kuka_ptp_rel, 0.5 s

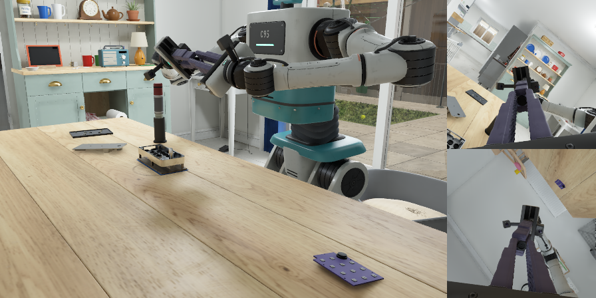R joints 59 37 -62 110 -50 30 -103, 423 98 1060, 0 100 0, -71 0 -71, 17. L joints 60 74 -70 111 4 48 -59, 427 122 1063, 13 -98 12, -71 -1 71, 17. Torso joints 288. Base. Camera 849 1120 1112, -43 -86 -26, -90 45 0

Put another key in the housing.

R: PTP_REL {A1 0.02, A2 0.10, A3 0.05, A4 0.09, A5 0.03, A6 0.03, A7 0.06}
R: GRIP(10.8)
L: GRIP(31.5)
